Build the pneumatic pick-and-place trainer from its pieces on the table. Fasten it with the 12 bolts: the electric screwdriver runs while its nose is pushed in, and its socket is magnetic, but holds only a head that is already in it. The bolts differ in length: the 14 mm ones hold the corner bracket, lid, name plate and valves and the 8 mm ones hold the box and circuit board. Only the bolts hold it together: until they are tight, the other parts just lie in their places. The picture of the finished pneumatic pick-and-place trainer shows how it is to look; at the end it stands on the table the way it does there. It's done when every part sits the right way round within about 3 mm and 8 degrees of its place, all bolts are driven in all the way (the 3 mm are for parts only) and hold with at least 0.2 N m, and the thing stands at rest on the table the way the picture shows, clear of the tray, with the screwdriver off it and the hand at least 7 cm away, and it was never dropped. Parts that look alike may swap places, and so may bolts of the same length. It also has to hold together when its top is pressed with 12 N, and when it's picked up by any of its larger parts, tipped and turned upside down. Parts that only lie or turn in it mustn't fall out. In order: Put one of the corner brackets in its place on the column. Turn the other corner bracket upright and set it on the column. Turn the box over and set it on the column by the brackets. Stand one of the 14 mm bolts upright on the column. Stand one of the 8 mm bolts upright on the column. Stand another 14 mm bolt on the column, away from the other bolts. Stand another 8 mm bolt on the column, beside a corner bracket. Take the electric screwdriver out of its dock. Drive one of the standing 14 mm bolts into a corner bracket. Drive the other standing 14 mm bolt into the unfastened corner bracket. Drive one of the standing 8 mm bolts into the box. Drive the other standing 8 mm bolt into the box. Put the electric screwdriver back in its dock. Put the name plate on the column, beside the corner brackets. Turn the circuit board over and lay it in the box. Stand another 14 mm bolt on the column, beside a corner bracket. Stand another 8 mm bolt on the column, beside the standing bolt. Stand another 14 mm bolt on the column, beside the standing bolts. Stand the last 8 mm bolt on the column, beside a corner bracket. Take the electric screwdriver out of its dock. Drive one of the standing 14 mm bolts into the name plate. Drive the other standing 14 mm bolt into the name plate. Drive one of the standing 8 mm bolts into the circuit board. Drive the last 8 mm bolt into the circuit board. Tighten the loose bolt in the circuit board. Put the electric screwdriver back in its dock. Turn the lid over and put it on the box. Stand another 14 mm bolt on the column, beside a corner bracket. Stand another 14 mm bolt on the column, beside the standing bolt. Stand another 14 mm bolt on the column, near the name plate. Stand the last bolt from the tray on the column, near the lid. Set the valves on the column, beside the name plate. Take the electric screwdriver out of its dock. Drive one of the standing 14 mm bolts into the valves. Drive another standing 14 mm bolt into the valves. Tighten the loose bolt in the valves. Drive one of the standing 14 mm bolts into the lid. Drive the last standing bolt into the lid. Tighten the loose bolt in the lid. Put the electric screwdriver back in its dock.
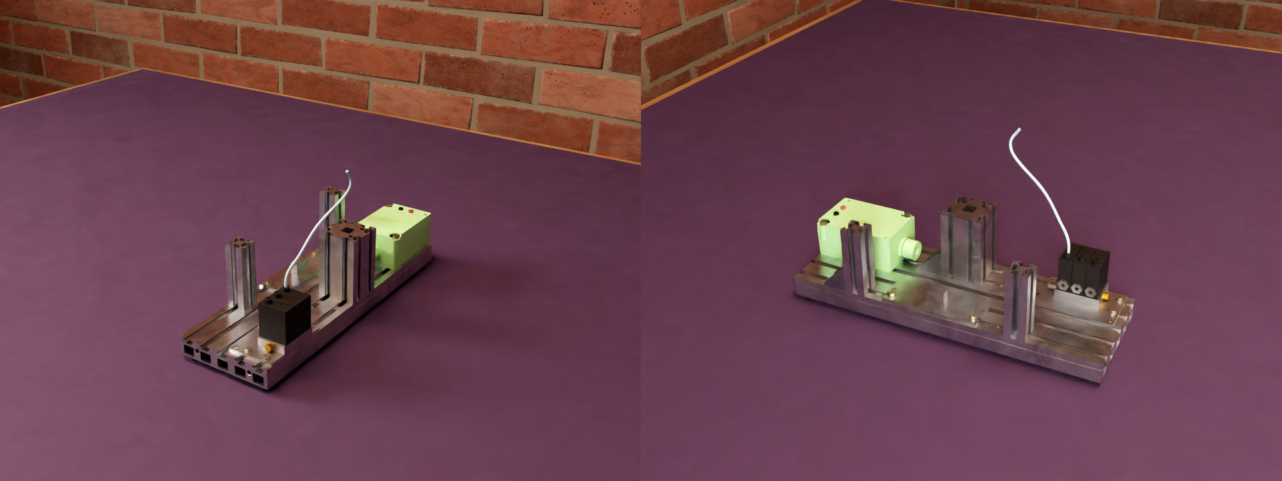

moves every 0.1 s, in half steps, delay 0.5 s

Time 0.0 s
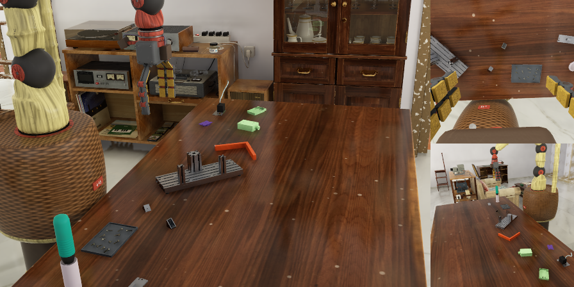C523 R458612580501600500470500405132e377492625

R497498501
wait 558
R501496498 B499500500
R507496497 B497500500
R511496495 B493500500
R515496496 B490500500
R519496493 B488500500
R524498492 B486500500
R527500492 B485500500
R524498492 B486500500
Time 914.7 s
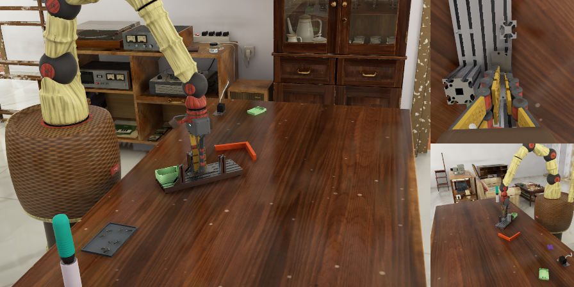C523 R479689644503600500541499409007e421534664

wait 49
R498500499
R497504498502500501500
R496506495
R496504495
R497502498
R496502499
R497502501
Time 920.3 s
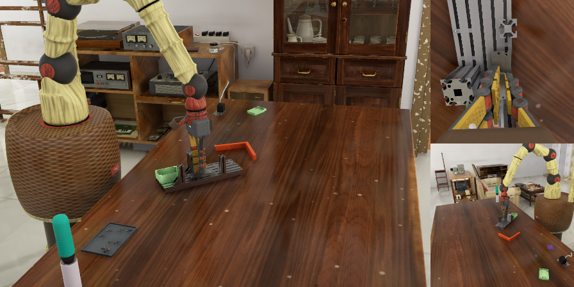C523 R479689644502600501541500409007e422534663

R497502501
hold
R498502499
R498496499500500500500
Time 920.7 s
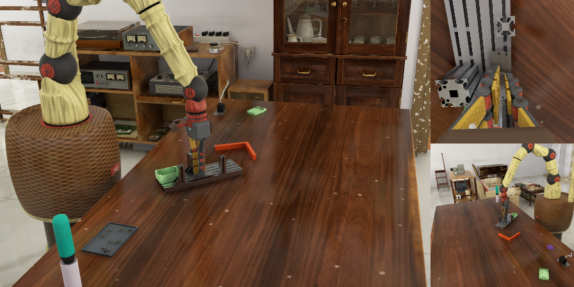C523 R479691644502600501541500409007e423535663

hold
hold
R497498501
hold
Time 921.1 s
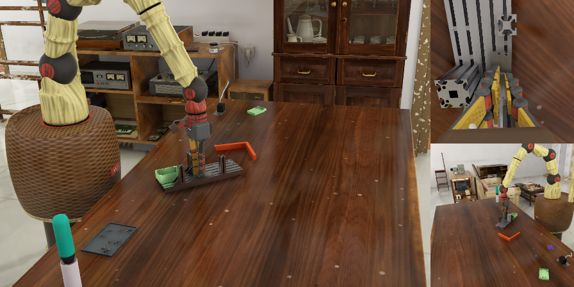C523 R479691644502600501541500409007e423536663

hold
hold
hold
hold
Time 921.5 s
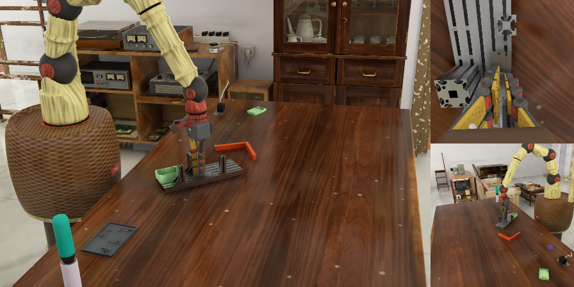C523 R479691644502600501541500409007e423535663

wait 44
R498496499501500498514
R500496500501500498508
hold
hold
hold
R497498501
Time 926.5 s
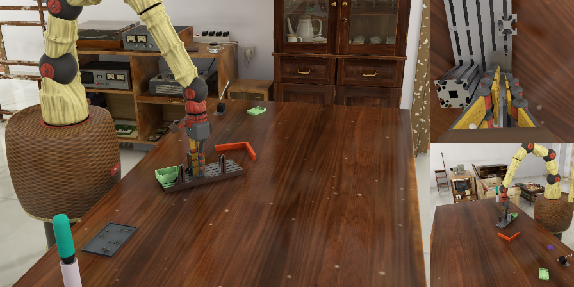C523 R479691644502600501541500409007e423535663

hold
hold
hold
hold
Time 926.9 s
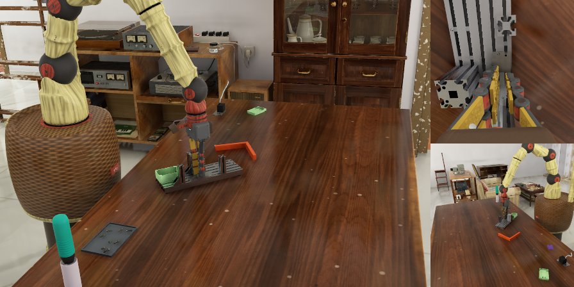C523 R479691644502600501541500409015e423535663

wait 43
R497490501
R497478501
R497466501
R498456499500500500504
R499436504
R499412509500496500508
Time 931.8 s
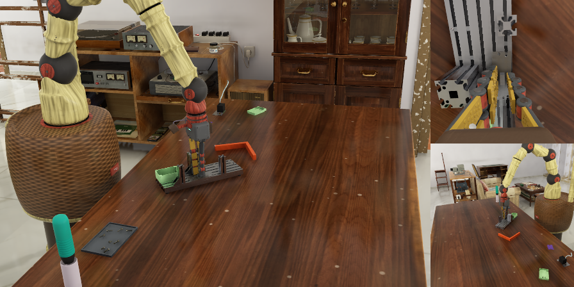C523 R479691644502600501541500409015e423535663

R496398524500494500500
R492400541499492502506
R493408558499492502500
R496414572501492503503
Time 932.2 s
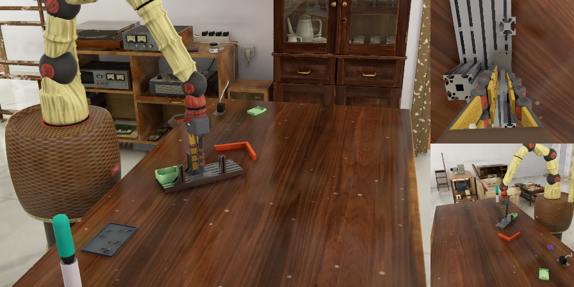C523 R479684644502600501541500409015e418530665

R497426584501492503500
R499436593502492501503
R499448600502492501500
R502456602502490501504
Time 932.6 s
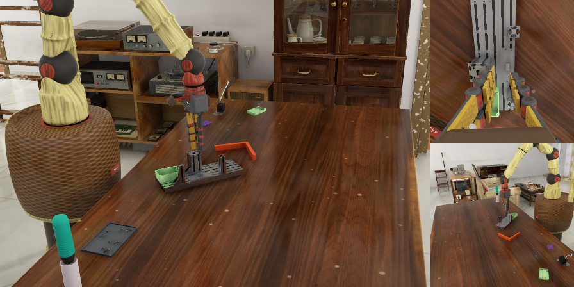C523 R478665650502600500545499411027e406519672

R503464605502490501500
R500470608502492501504
R498476609502492501500
R499482607502492501503
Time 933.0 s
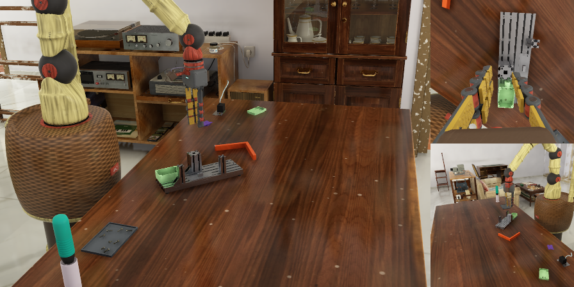C523 R478651667502600500550499413034e398513681

R499488607503492502500
R500494608503492502500
R500500608503490499503
R501504611503490499500
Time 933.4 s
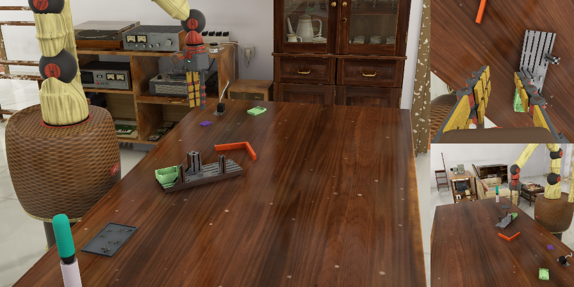C523 R478644692501600499556498417044e394511688

R500506613503492499500
R498510612502492501500
R498514612502492501500
R498520609502492501500
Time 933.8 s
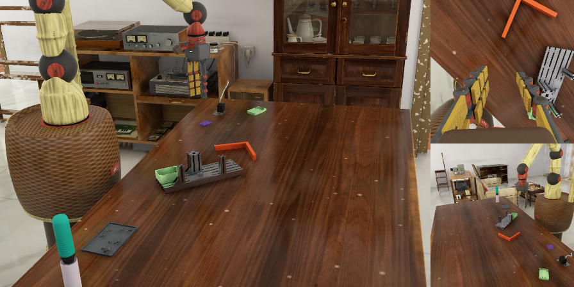C523 R479642711500600499560499420049e396512695

R498526609503492499500
R499532607503490499500
R496540603503490499500
R495546598503492499500
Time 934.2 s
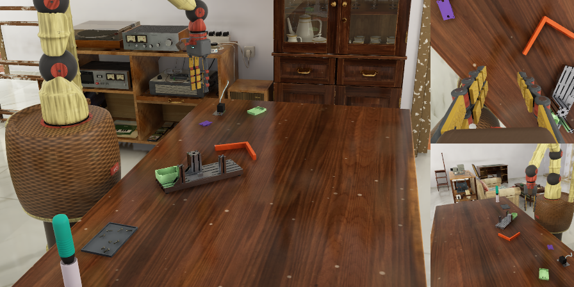C523 R479644734500600499565499424051e400515704

R495558590503492499500
R498568583502492501500
R500582569502492501500
R501592560503492499500
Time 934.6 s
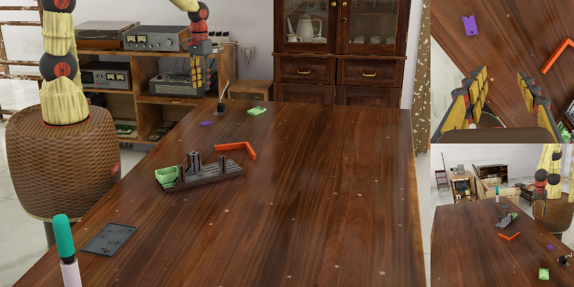C523 R479652758500600498570499429051e406520716

R497598541
R493596524
R492574509
R494546501
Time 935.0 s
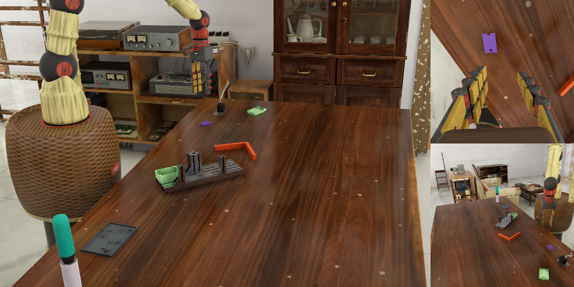C523 R479663774499600498574499432051e414530728

R496520499
hold
hold
hold
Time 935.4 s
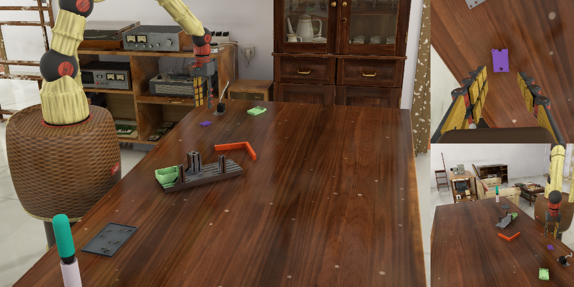C523 R478684782499600499575500434051e420541736

hold
hold
hold
hold
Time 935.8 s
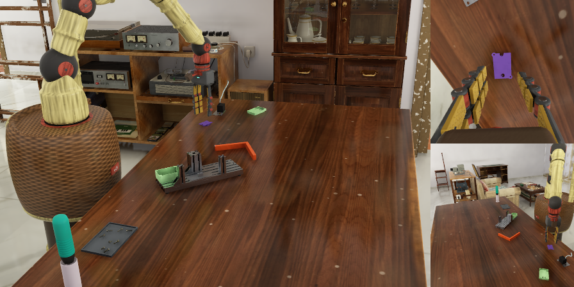C523 R478687782500600499575500434051e421543736

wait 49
R501504498500498500500
R503522499
R506538499500498500500
R501540498
R498532499
R496524499
R496518499
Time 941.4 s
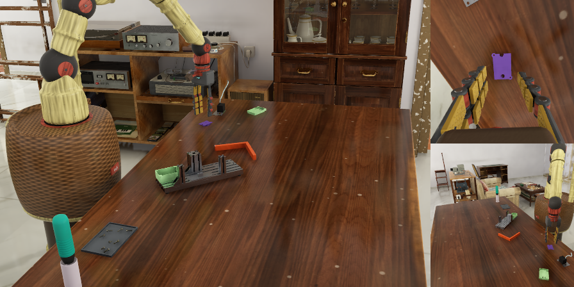C523 R479690782499600499576500435051e422544737

hold
hold
R498496499500500500484
hold
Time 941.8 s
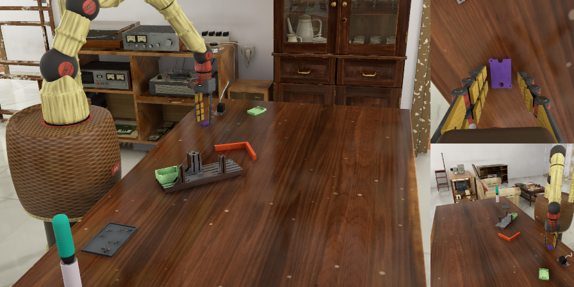C523 R479697782499600499576500435051e425549739

hold
hold
hold
hold
R498496499500500500497
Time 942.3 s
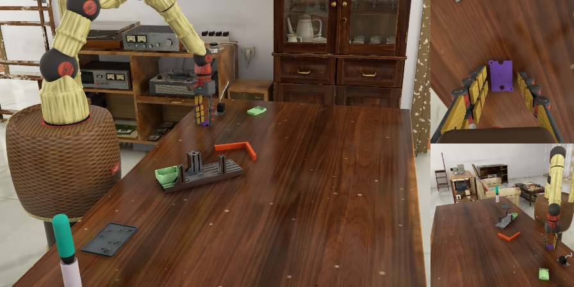C523 R479699782499600499576500435051e426550739

hold
R498496499500500500496
R497496498500500500509
hold
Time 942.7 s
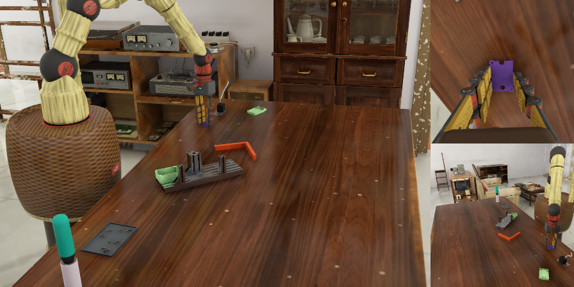C523 R479699782499600499576500435035e426550739

hold
hold
hold
hold
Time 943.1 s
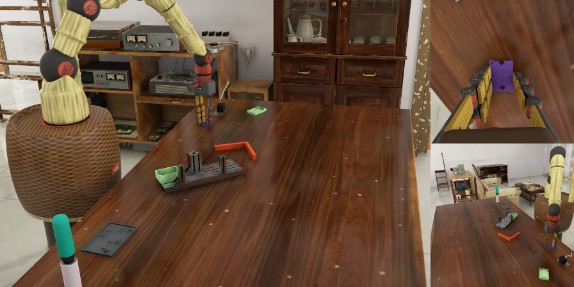C523 R479699782499600499576500435035e426550739

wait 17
R498488499
R498470499
R497452486501498498500
R495446453500490500500
R493446423500482500500
R494450405502476501500
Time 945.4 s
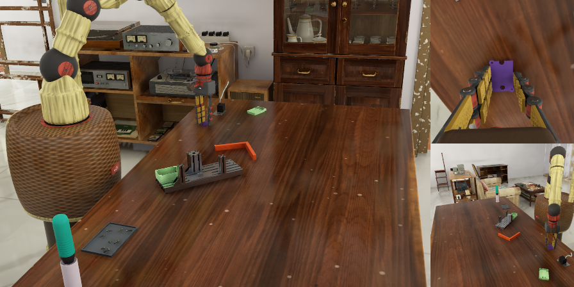C523 R479698782499600499576500435035e425550739

R494454400500472500500
R494460400499470502500
R493466402497470501500
R493472402497470501500
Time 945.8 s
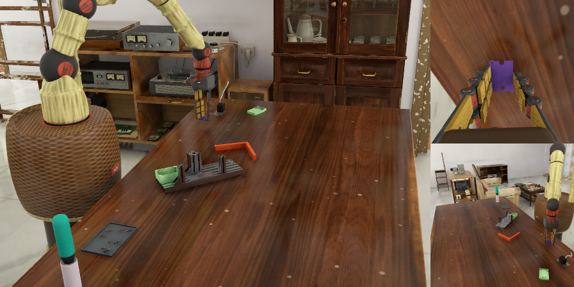C523 R478688771500600500582500442035e422541732

R492476399498470499500
R496478394500468500500
R495480391500468500500
R494480390499470502500
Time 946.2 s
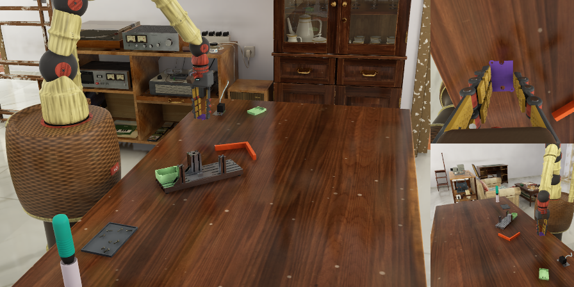C523 R477681753500600501591501458035e418532720

R492480392497470501500
R491478394498470499500
R490480392498470499500
R492480392498470499500
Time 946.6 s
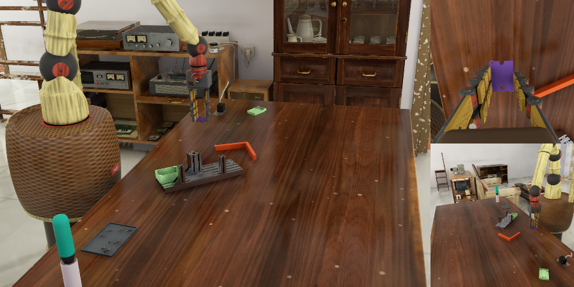C523 R476677732500600502598500480035e415527708

R494484393497470501500
R493484395497470501500
R493486395497468501500
R491488394498468499500
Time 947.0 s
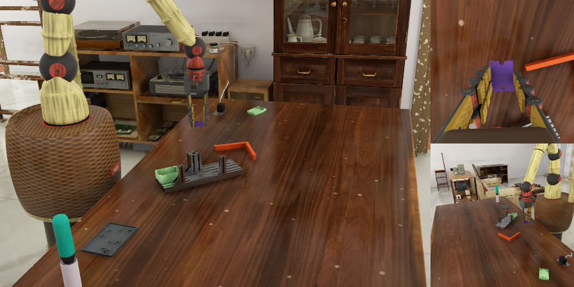C523 R474673707500600502600500503035e411522697

R492492392500470500500
R492496392500474500500
R494502397497480501500
R493510409
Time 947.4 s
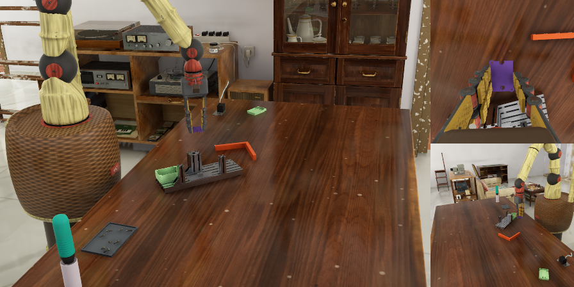C523 R474670688500600502597500523035e408520687

R495518432
R497524462
R499524487
hold
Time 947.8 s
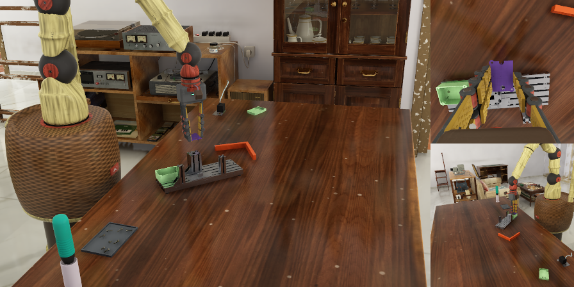C523 R472670664500600502591499541035e407520678

hold
R497496501
hold
hold
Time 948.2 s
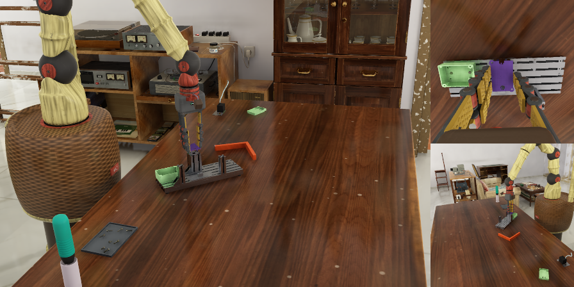C523 R472675657499600501591500541035e411523673

hold
hold
hold
hold
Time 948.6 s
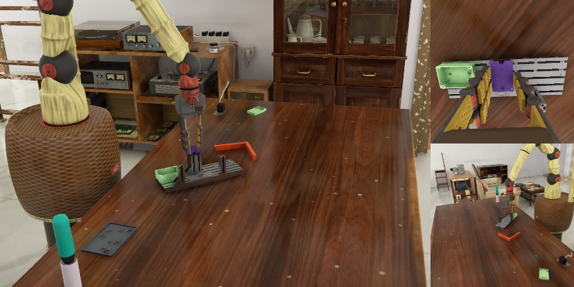C523 R472675657499600501591500541035e411523674

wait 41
R498500499
hold
R498500499
R497500498
R497502498
R497502498
R498500499
R498496499
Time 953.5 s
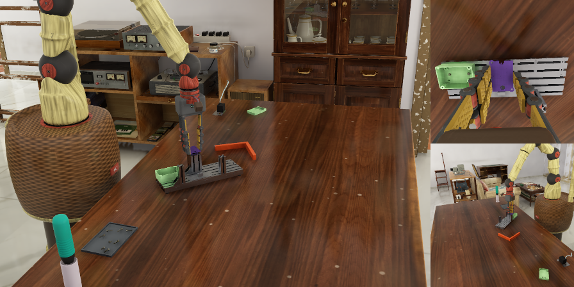C523 R472676657499600501591500541035e411524673

hold
hold
hold
hold
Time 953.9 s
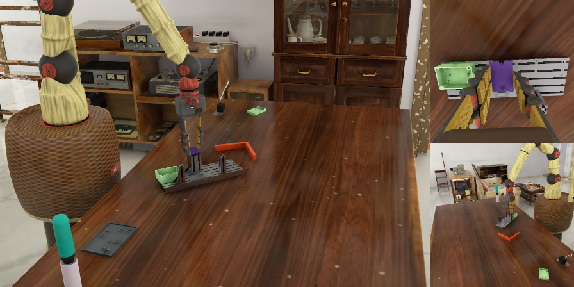C523 R472676657499600501591500541035e412524673

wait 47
R498498499500500500515
R498498499501500498510
hold
hold
hold
hold
hold
hold
hold
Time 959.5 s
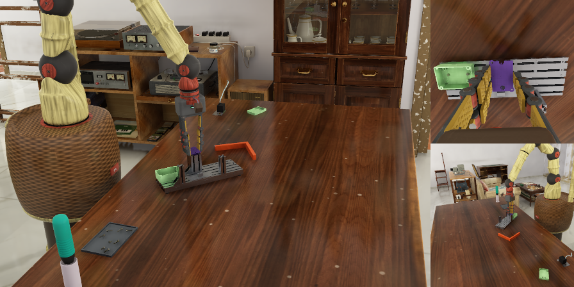C523 R472676657500600501591499541039e411524673

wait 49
R497480498
R497460498499498502494
R497446501488490504500
R491448506473480511489
R488456514458468516500
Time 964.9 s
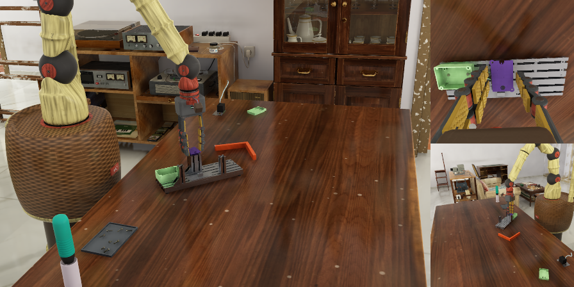C523 R472676657500600502591499541045e411524673

R488466518448462521488
R486478522442458522500
R486486524442458522497
R485496523442456522500
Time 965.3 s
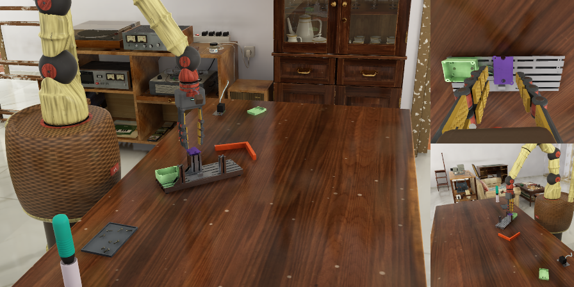C523 R471666658496599489587509549038e407520677

R485504523443456520496
R486510524442456519500
R486514524442458519500
R487518523441458521500
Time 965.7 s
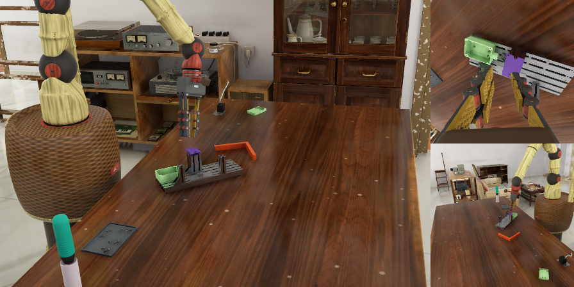C523 R469662662491586450566543562026e409521690

R487522520442456522500
R488526518442456522500
R490526515443456520503
R492528512443456520503
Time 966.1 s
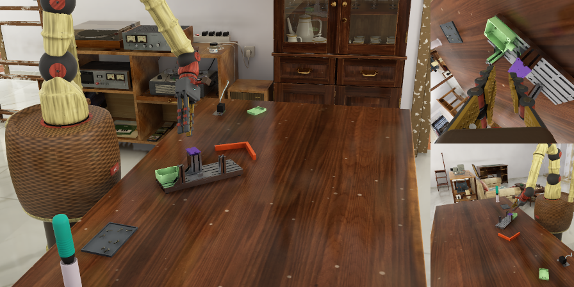C523 R467664667499563422543571556021e417531706

R493530510443458520503
R494542508456466516503
R494554506472476510503
R499544494485488504497
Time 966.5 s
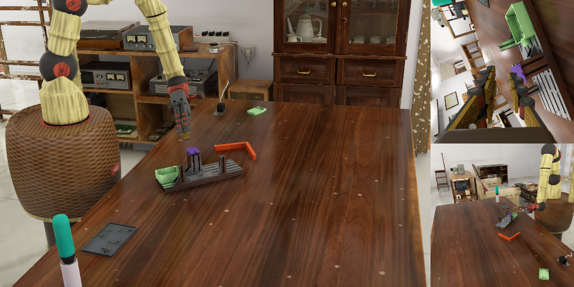C523 R465668671518528406516594531021e426550723

R502524482
R503506481
hold
hold
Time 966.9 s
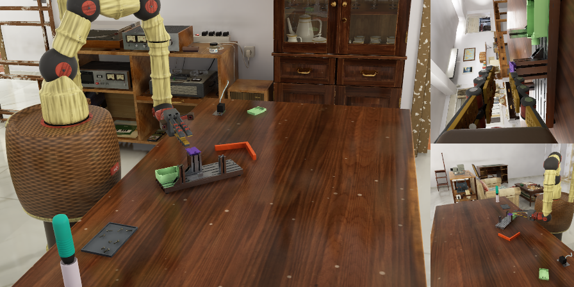C523 R465677673539503408501600503024e433572733

hold
hold
hold
hold
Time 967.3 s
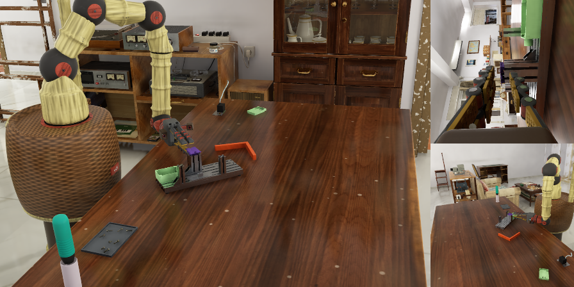C523 R466680670540500408500600500021e435577732

hold
hold
hold
hold
hold
